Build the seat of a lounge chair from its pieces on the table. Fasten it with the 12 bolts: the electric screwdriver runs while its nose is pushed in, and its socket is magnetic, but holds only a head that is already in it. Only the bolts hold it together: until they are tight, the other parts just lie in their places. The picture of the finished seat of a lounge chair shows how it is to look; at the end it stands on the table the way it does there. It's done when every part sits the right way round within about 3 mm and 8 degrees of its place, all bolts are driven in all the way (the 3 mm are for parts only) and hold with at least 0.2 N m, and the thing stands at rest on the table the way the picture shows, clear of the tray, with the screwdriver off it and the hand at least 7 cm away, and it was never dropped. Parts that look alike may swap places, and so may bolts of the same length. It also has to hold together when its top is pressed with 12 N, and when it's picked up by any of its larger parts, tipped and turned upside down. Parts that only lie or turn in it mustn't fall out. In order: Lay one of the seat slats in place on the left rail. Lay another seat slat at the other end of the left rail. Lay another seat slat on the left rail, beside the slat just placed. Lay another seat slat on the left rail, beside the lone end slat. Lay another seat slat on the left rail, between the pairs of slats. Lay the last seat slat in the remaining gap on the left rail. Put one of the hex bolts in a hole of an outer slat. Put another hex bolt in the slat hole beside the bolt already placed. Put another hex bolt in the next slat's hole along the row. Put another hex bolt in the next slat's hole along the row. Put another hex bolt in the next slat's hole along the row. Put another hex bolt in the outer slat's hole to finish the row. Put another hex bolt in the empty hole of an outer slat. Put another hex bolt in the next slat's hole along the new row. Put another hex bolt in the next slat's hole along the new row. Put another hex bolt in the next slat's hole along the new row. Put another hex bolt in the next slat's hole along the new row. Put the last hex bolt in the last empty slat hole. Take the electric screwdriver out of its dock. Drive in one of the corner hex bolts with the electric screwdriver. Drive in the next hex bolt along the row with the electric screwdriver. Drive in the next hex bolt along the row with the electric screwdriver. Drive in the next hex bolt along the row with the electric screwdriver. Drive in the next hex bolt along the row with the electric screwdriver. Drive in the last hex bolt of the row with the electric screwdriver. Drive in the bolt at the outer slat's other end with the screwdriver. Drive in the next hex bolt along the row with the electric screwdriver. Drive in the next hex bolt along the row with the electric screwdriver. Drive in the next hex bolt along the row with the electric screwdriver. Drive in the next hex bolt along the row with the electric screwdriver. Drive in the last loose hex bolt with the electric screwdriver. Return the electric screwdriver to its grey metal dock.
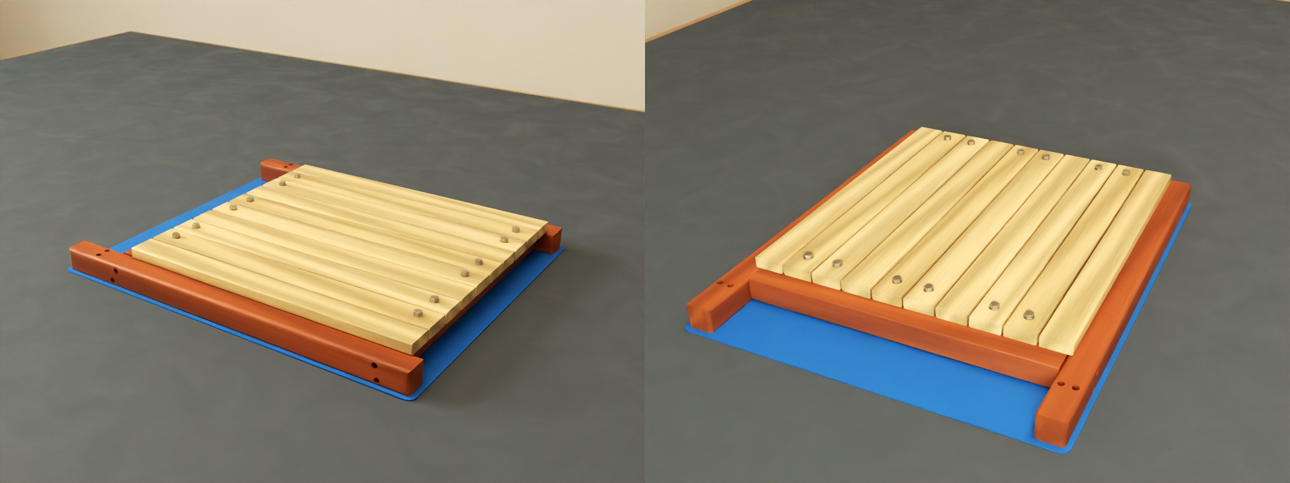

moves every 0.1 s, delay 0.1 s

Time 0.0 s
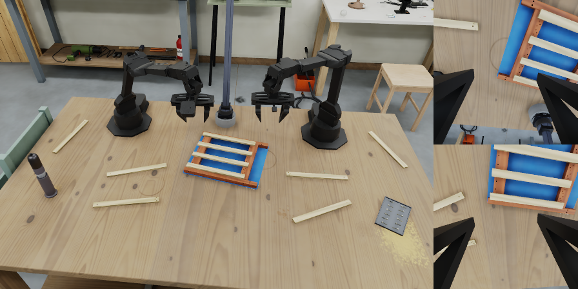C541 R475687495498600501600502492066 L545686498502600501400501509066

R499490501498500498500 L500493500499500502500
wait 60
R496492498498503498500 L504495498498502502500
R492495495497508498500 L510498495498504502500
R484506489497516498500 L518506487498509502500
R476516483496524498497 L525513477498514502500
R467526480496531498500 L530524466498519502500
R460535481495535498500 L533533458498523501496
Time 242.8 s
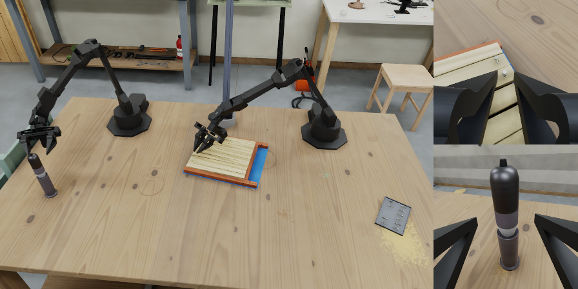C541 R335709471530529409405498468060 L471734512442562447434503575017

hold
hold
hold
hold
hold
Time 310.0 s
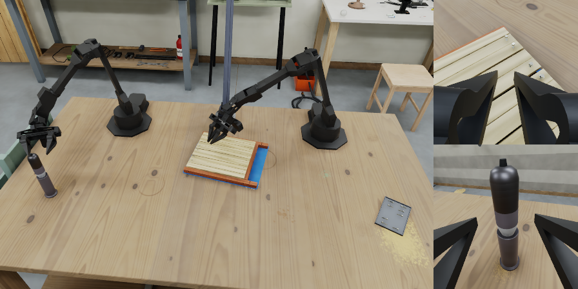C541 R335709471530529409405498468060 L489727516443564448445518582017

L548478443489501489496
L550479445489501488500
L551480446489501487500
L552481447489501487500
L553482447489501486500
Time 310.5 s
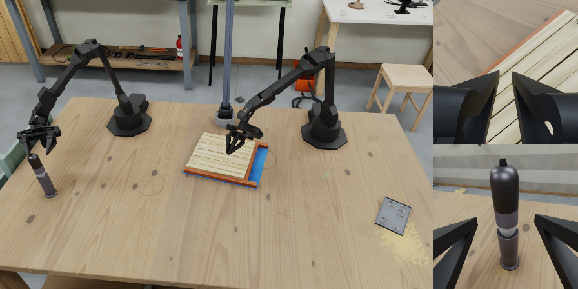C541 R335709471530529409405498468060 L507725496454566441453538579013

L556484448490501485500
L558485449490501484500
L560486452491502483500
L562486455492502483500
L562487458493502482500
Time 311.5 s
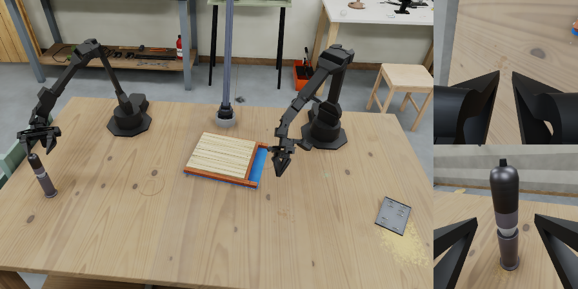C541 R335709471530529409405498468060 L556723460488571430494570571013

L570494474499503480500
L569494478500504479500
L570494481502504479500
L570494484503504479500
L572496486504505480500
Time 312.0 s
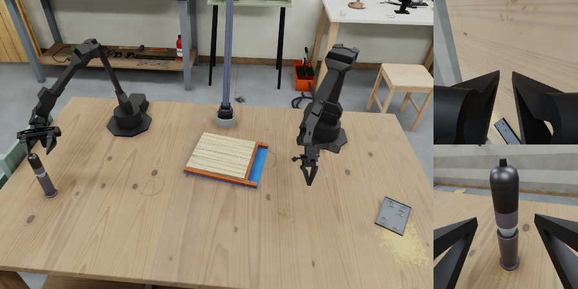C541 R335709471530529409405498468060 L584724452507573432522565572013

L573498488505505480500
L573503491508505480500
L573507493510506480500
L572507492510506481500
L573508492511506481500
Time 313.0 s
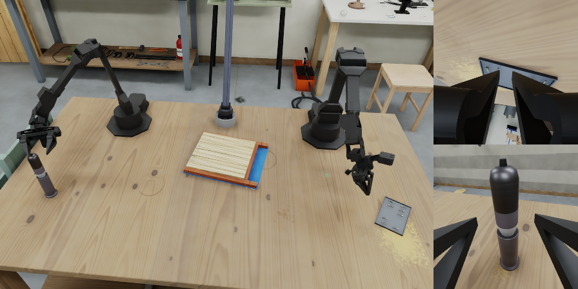C541 R335709471530529409405498468060 L641733448537580452564515575013

L554514488510506492500
L540511486507504494500
L527506486504503497500
L515501488
L508497490499501499500
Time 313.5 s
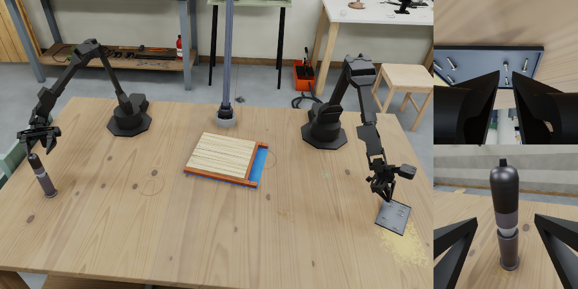C541 R335709471530529409405498468060 L658740446541583462570498571013

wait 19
L503492494
hold
hold
hold
hold
hold
hold
hold
L502493494497498499500
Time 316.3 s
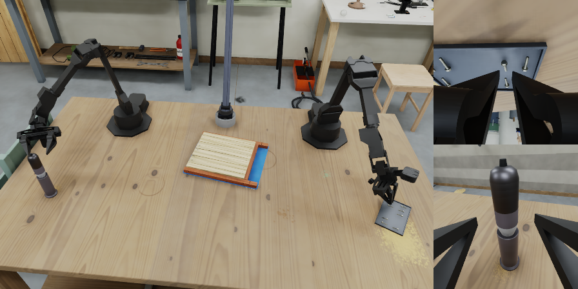C541 R335709471530529409405498468060 L659742445541583462571497571013

L499494493497493500500
L497497492498488500500
L494500491498488499500
L494502492498491499500
L496505496499495499500
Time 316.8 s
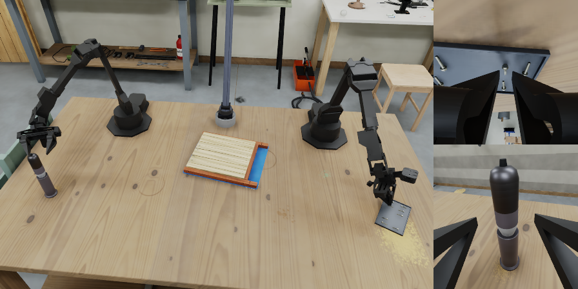C541 R335709471530529409405498468060 L658744445545583468560498580013

L498505499
L499503499
hold
L498500499500501500500
hold
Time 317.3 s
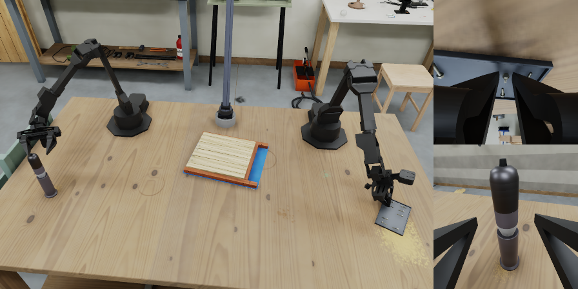C541 R335709471530529409405498468060 L658745445547583469559498581013

L498500499500501501487
hold
hold
hold
hold
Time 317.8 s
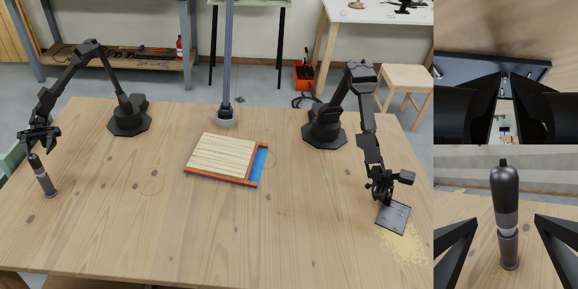C541 R335709471530529409405498468060 L658745445546583469559497581006

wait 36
L498496497499500500500
L500486494497500499500
L500478494496500499500
L497473500
L491468508496501500500
L481465518495501502500
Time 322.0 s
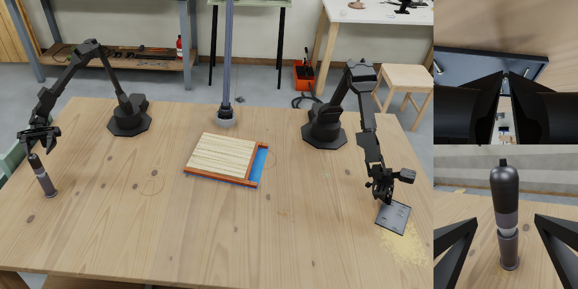C541 R335709471530529409405498468060 L658742446547583468558498581006

L469465526494500505500
L457464530493499508500
L448466532492498510500
L442469531492498512500
L438473529492499514500
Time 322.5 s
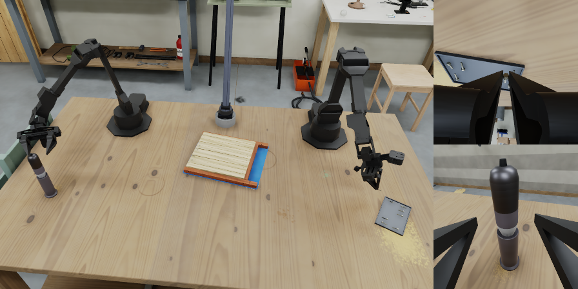C541 R335709471530529409405498468060 L642731458539585464557509582006

L436478527493499516500
L434481526494499518500
L432485524496500519500
L430485523497501520500
L428483520498501521500
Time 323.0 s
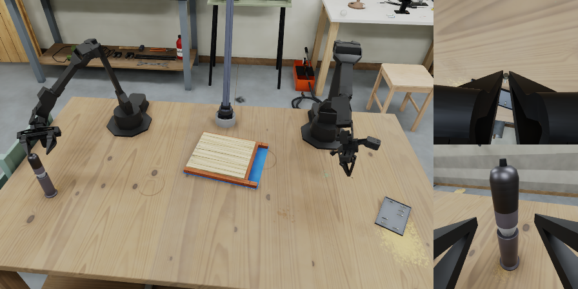C541 R335709471530529409405498468060 L616726468519589459552526581006

L427481519499501521500
L427482520501502521500
L427484522502503521500
L427486523504503520500
L427488525505503520500
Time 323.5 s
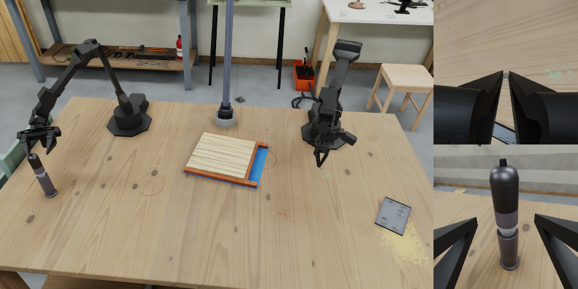C541 R335709471530529409405498468060 L589723477494593464546535582006

L427487527506503519500
L428488529507503519500
L429489530508503518500
L431490532508503518500
L432490534509503517500
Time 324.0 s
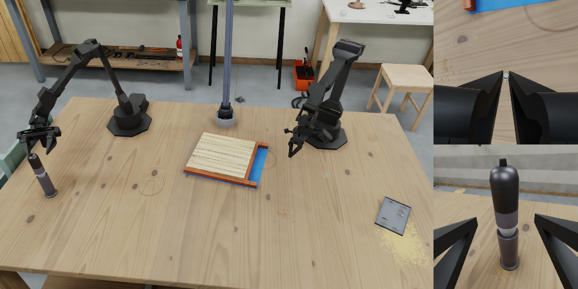C541 R335709471530529409405498468060 L563722490472593475541535584006

L432491536510503516500
L431491537511502515500
L431492537511502514500
L431492537511502514500
L431492538512501513500
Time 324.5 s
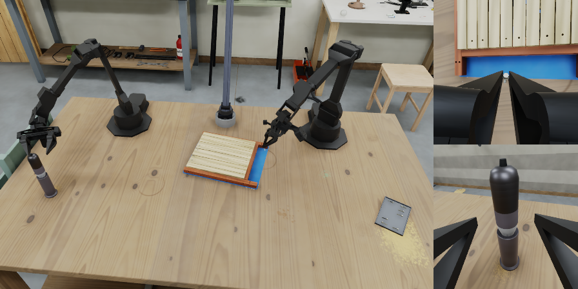C541 R335709471530529409405498468060 L538722505455589491538528588006

L432493538512501512500
L433494539513501511500
L434495541512501510500
L433497541512500509500
L432498541512501508500
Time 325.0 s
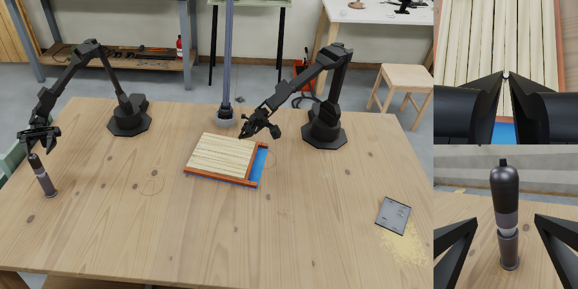C541 R335709471530529409405498468060 L514723520445583506536517592006

L432501539511501507500
L434503533510501506500
L439505527509501506500
L446505521507501505500
L455503514
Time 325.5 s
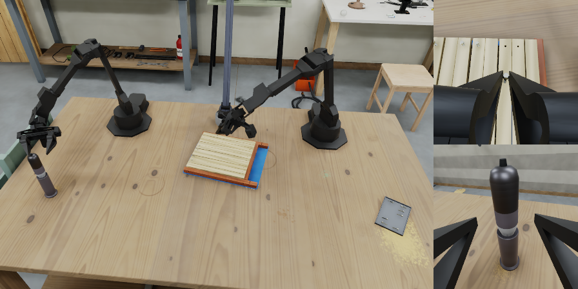C541 R335709471530529409405498468060 L491728532442579519538506592006

L466501510502500504500
L475498507
L482496505
L485495503
L488493502
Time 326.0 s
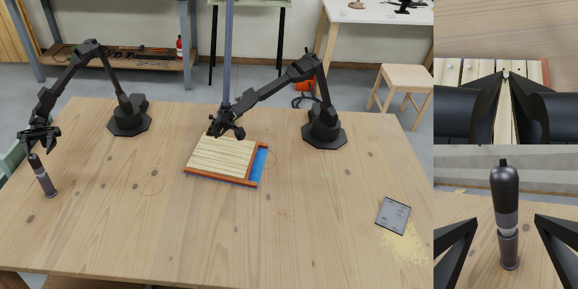C541 R335709471530529409405498468060 L483732535441578520538504592006

L490492502
hold
L492489502
hold
hold
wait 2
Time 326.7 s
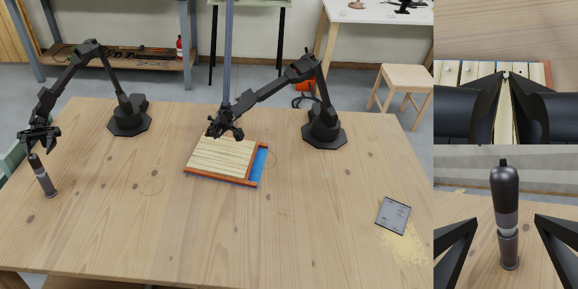C541 R335709471530529409405498468060 L482733535441578520538504593006

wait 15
L492489502
L490492503
L488495504
L486496505
L486496505
L486494505
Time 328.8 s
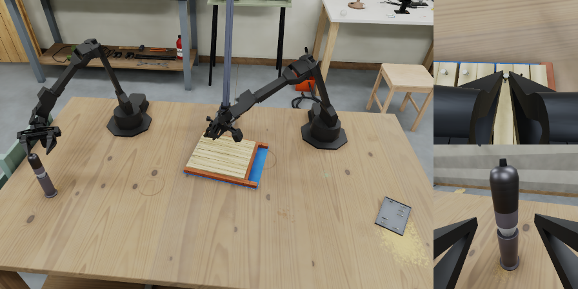C541 R335709471530529409405498468060 L480735536441578520538504593006

L488493504
L490492503
L492492502
L492491501
L492490501
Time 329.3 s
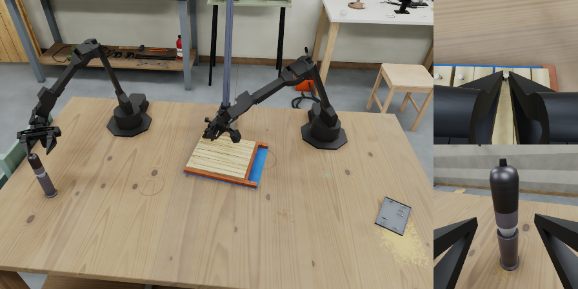C541 R335709471530529409405498468060 L479737536441578520537504593006

L492490501
L492491501
L492491501
L492491501
L492491501
hold
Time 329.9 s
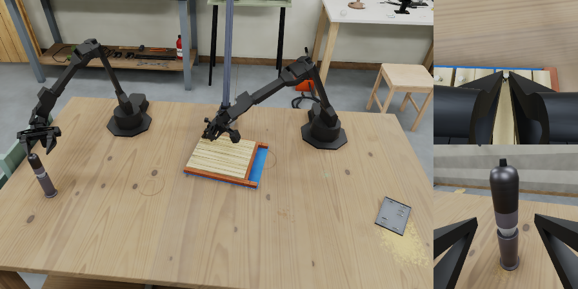C541 R335709471530529409405498468060 L478737536441578520537504593006

hold
L494489501499501502500
L494490501499502502500
L495490501
hold
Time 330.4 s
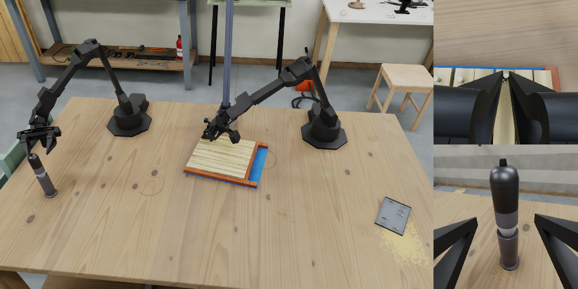C541 R335709471530529409405498468060 L478738536442578521538504592006

L495490501
hold
hold
hold
hold
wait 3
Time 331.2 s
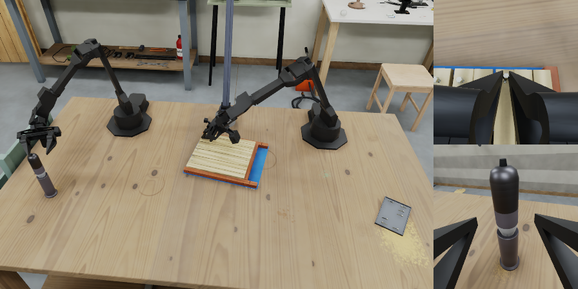C541 R335709471530529409405498468060 L478738537442579521539504592006

hold
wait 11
L495489501
L496485499501500506500
L497481498502500510500
L499482498504500514500
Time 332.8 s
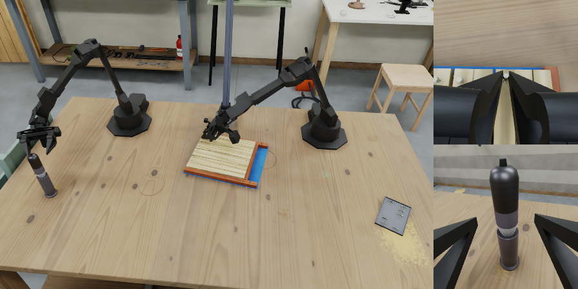C541 R335709471530529409405498468060 L478738536442578521539504592006

L499483498505499516500
L500489497506499515500
L500495496506498512500
L500496495
L499496495503497505500
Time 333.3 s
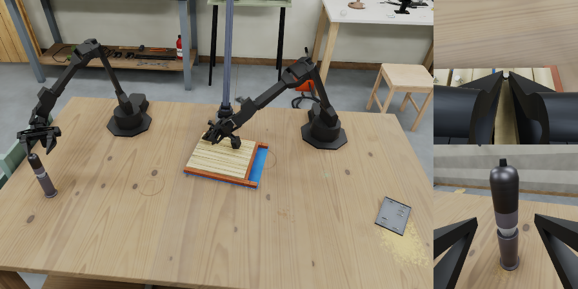C541 R335709471530529409405498468060 L479739537431567527541506591006

hold
L498496496501498502515
L498495495500499502507
hold
hold
